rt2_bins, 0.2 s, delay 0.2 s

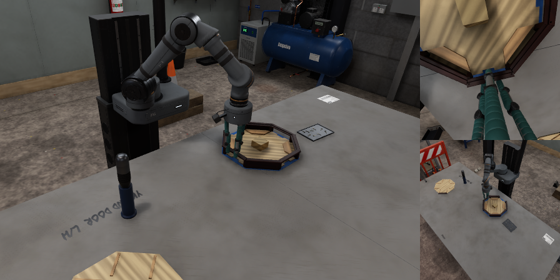R 491 123 49, 0 0 -100, 87 50 0, 32. Base. Camera 1183 -637 715, -63 58 -52, 66 75 4

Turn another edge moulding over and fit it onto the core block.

0 128 128 128 128 128 128 210 128 128 128
